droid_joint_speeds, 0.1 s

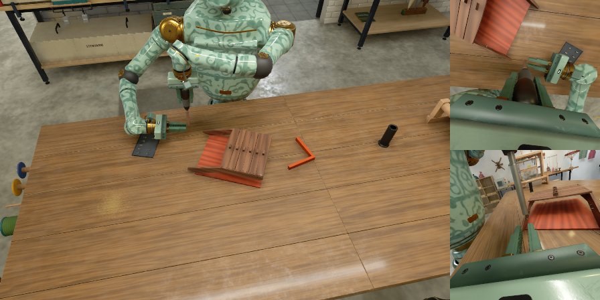R joints 33 48 -37 91 -69 89 -122, 432 -159 77, -17 98 -9, 99 17 0, 13. L joints 110 -12 -79 75 139 -126 -38, 435 -132 241, 0 0 -100, 16 -99 0, 34. Torso joints 233. Base. Camera 1370 120 1068, -64 -6 -77, -10 99 0

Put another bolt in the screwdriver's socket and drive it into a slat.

[0.17, -0.01, 0.01, 0.19, -0.10, -0.26, 0.55, 0.88, -0.05, 0.44, 0.11, 0.18, 0.09, -0.22, -0.42, 1.00, 0.000, 0.000, 0.000, 0.00]
